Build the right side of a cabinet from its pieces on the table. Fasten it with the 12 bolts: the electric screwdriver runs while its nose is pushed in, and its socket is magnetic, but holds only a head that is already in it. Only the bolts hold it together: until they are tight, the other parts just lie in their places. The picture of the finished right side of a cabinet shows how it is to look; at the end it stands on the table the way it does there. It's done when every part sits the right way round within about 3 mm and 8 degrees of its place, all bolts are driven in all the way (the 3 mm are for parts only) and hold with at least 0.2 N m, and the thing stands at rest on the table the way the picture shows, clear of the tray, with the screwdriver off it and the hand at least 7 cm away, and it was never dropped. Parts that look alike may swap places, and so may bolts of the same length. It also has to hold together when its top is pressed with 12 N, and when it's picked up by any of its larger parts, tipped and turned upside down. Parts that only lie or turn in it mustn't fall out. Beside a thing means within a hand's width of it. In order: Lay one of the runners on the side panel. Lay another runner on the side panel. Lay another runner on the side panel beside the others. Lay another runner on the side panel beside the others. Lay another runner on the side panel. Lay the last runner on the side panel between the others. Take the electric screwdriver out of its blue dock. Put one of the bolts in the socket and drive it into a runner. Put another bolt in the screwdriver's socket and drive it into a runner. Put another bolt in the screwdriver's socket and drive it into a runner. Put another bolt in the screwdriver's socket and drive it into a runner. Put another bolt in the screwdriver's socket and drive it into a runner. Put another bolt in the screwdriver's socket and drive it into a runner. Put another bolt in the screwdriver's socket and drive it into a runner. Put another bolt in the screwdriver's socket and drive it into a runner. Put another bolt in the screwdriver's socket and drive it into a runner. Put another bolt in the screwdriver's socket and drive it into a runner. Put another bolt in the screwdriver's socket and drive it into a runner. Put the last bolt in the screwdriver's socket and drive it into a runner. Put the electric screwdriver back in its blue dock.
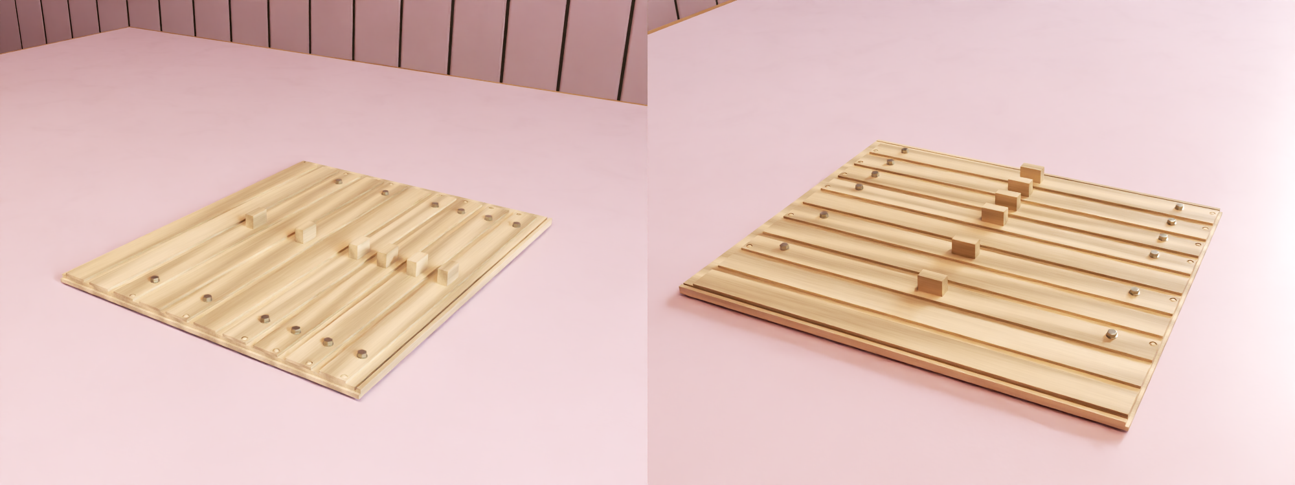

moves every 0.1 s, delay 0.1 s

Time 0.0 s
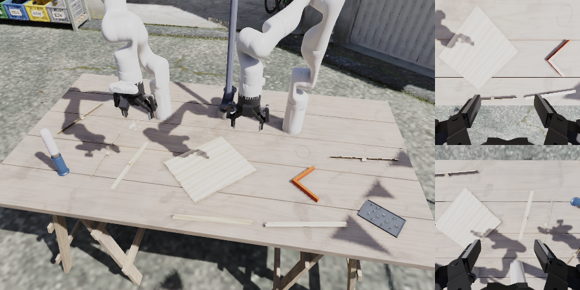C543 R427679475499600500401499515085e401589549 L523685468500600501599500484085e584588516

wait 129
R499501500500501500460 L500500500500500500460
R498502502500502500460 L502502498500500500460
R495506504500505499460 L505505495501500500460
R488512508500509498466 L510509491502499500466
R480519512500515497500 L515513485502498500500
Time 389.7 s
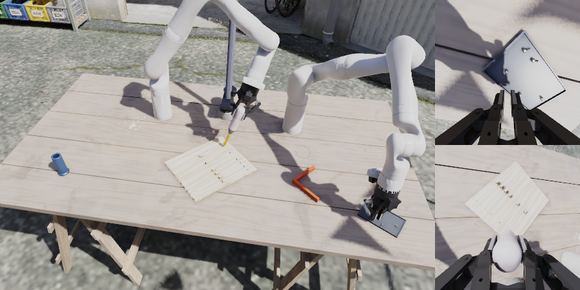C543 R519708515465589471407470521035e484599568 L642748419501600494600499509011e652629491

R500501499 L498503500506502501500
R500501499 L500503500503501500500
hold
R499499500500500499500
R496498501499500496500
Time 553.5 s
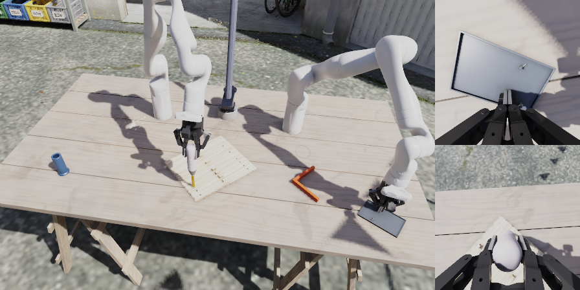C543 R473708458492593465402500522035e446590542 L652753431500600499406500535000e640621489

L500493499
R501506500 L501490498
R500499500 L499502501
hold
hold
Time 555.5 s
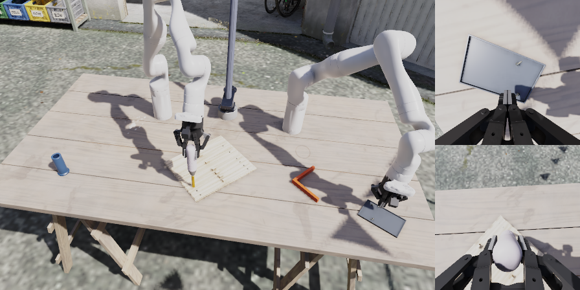C543 R473708457492593465402500521035e446590542 L652746431499600500406499535000e638617491

hold
hold
hold
hold
hold
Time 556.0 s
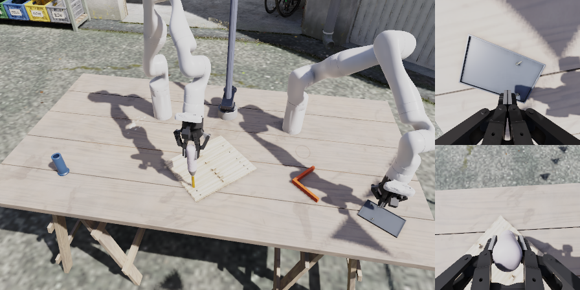C543 R473709457492593465402500521035e446590542 L652746431499600500406499535000e638617491

hold
hold
hold
hold
hold
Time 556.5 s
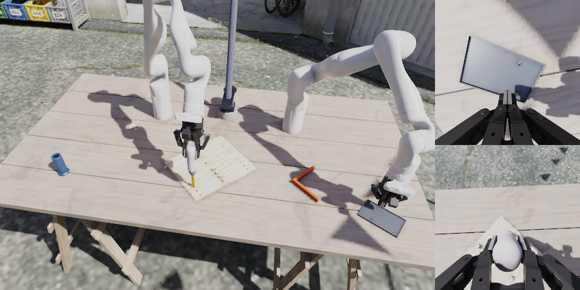C543 R473709457493593465402500520035e446590542 L652746431499600500406499535000e638617491

hold
hold
hold
hold
hold
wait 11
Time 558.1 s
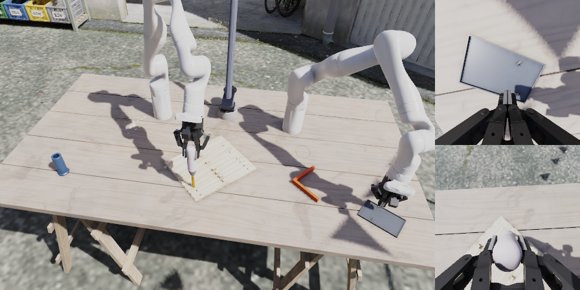C543 R473709457492593465402500521035e446590542 L652746431499600500406499535000e638617491

hold
hold
hold
hold
hold
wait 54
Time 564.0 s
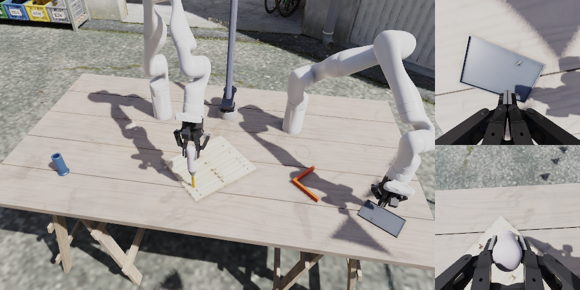C543 R473709457492593465402500521035e446590542 L652746431499600500406499535000e638617491

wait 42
R499504500 L500500500500500500510
R499501500 L501500501
R499499500 L501500503
R497499500499500498500 L503500507
R494500501499500496500 L504501510
R491500501499500495500 L506502514
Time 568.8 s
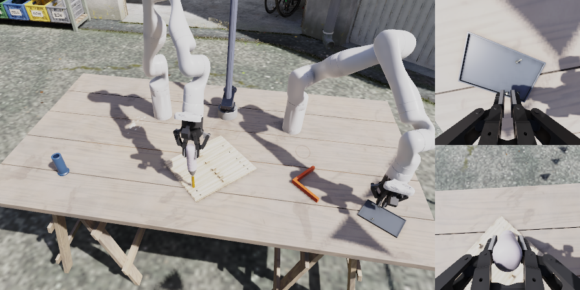C543 R473708458494593464402502521035e444589543 L652747433499600500406499535010e639617492

R490501502498500494500 L506502516
R487501502498500492500 L506501514
R486501501499500491500 L505501510
R486502501499500491500 L503501507
R487503503498500492500 L501501505
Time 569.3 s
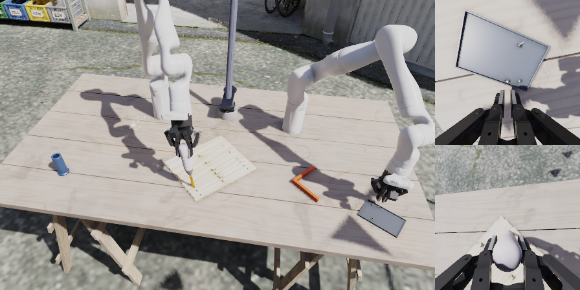C543 R466708458508593463403516520035e433587546 L655747440500600500406500535010e641615496

R487503502498500491500
R487504501499501492500
R489504502498501493500
R490502501499501493500
R491502502499501494500
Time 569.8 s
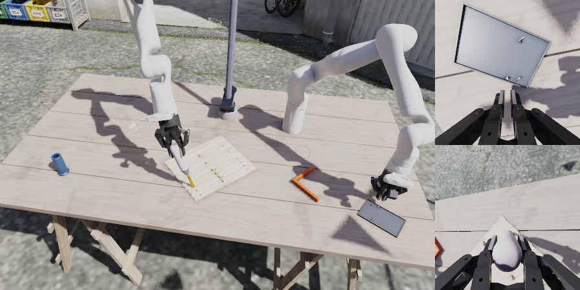C543 R459710460521589460407531519035e420586547 L655748441499600500406499535010e641614496

R493501500499500495500e479503498
R495499500499500497500
R496497500499500497500e484502500
R498494500
R498493500500500498500
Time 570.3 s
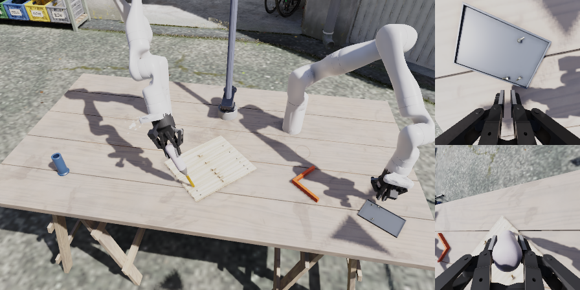C543 R456710460527587459409537519035e412587547 L655748441499600500406499535010e641614496

R499494500e492500502
R500494499500501499500
R505492501501502499500e499499503
R510489503503505499500
R519488505505509498500
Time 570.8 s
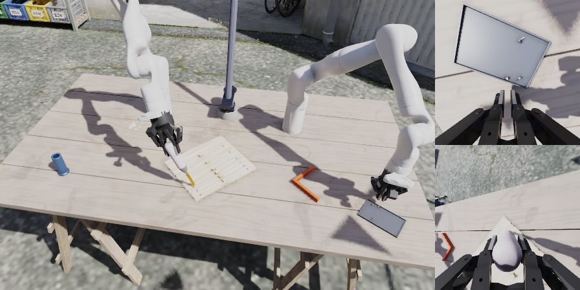C543 R457706461528587459410539522035e412586549 L655748441499600500406499535010e641614496

R527490507507512496500
R531492508507513496500
R532496509508514496500e530498500
R534497509508514496500e533499500
R536498509508515496500e533500499
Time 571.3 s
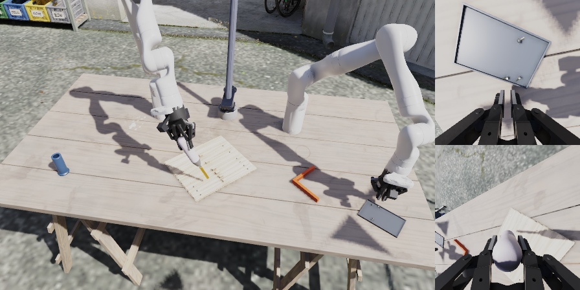C543 R472703464525591465421540547035e426585550 L655748441499600500406499535010e641614496

R536498509508515496500e531501499
R537498510508515496500e532502499
R537498510509516497500
R540499511509517497500e535505499
R541500510509519497500e540507501
